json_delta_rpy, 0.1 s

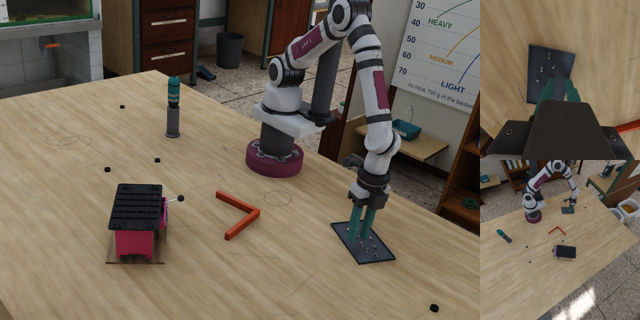R 129 383 36, 0 0 -100, 93 -36 0, 24. Camera 973 785 699, -63 -60 -49, -72 68 9

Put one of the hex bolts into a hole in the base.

{"arm": {"position": {"x": -0.2, "y": 0.1, "z": -0.6}}}
